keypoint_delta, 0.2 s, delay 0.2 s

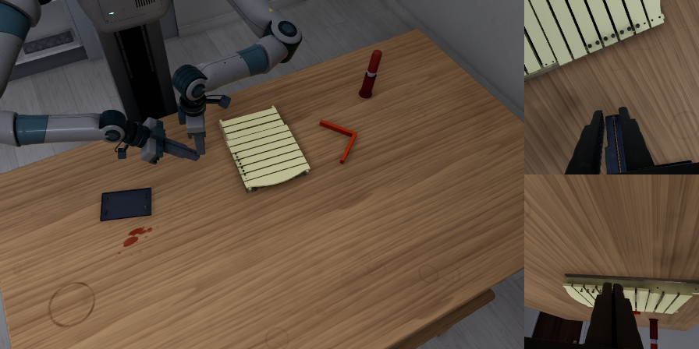R -187 1055 796, 78 62 10, -13 0 99, 2. L -165 1019 800, 0 100 0, 13 0 -99, 21. Base. Camera 1133, 2 82 57, 100 -2 0

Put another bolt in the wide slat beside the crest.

R500500500500500504501500496 L499513498498500512501500488 B500500500
